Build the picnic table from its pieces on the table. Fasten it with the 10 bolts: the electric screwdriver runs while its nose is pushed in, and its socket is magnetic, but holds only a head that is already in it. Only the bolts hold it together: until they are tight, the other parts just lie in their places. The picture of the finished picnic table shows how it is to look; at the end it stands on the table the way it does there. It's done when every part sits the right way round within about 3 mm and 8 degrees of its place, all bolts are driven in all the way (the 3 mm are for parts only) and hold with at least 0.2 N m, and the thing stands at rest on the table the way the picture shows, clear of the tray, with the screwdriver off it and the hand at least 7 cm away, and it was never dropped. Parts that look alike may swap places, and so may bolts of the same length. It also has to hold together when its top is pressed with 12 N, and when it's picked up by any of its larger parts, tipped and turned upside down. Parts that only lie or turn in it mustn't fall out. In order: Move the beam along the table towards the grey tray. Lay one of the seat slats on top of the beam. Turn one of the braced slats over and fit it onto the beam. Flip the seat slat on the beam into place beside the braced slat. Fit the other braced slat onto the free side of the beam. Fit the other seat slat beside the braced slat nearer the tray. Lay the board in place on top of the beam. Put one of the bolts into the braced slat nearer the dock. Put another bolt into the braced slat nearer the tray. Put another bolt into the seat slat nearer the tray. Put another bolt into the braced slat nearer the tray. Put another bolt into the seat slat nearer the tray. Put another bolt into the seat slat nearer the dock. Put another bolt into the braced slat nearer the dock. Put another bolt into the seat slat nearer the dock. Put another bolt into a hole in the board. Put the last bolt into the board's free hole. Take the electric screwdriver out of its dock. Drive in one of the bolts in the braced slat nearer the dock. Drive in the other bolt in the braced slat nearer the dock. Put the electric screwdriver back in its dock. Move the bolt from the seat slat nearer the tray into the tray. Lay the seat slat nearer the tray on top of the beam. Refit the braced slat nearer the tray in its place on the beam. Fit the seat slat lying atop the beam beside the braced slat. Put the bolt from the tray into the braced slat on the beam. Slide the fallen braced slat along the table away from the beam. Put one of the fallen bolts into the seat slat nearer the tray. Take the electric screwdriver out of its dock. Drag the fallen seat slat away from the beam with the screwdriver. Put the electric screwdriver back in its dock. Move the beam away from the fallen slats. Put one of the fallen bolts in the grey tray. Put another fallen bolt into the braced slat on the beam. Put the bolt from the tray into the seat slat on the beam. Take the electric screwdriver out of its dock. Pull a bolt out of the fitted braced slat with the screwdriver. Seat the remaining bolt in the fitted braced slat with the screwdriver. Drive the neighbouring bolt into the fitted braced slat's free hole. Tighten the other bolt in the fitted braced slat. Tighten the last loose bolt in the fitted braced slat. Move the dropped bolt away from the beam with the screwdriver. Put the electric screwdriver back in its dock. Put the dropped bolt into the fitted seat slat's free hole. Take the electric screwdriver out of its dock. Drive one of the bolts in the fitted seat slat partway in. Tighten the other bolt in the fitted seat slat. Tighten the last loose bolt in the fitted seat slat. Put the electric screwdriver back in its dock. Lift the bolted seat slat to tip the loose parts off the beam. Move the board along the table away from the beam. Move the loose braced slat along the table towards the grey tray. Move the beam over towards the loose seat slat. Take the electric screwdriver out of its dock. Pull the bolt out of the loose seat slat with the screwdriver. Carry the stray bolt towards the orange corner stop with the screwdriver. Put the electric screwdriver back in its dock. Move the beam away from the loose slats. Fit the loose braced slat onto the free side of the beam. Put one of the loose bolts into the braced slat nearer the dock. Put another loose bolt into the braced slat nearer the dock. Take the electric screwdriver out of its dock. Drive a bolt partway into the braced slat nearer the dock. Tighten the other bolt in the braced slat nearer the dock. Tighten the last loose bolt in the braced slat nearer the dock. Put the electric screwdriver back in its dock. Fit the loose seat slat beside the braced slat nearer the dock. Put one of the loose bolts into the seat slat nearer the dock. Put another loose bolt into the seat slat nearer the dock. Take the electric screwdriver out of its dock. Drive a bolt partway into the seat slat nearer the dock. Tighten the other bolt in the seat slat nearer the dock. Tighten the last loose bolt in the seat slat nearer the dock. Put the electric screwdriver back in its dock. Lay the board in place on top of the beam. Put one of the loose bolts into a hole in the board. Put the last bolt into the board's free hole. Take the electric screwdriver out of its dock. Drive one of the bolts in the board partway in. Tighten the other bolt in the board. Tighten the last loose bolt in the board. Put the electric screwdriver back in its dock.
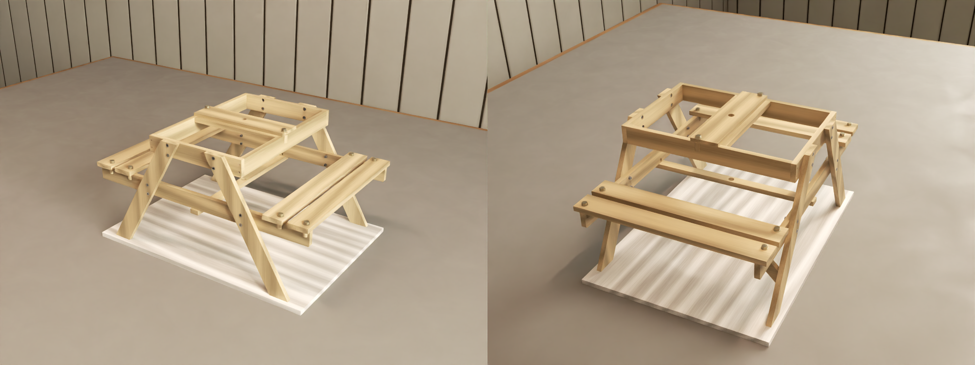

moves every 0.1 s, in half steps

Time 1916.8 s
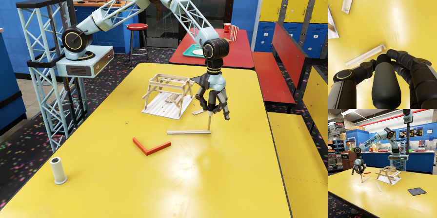C530 R551641509500600501584501446025t500478675i530518677m500526678r470595676e488521591

R512498495
hold
hold
hold
hold
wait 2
